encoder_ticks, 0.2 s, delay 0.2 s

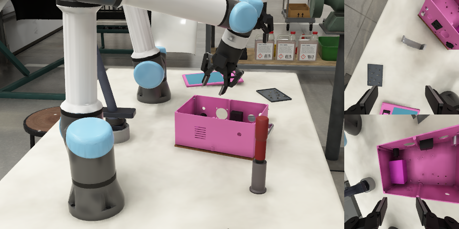R joints 28 4 102 90 75 137, 350 -39 225, -36 11 -93, 86 -33 -38, 56. L joints -6 -11 109 98 90 -66, 479 330 282, 0 0 -100, -87 -50 0, 85. Camera 427 -1422 690, -14 91 -38, 99 15 -2
2370,2093,3214,3073,2897,3605,56,1980,1926,3291,3166,3071,1296,85

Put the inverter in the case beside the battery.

2272,2084,3153,2987,2954,3581,56,1980,1926,3291,3166,3072,1296,85
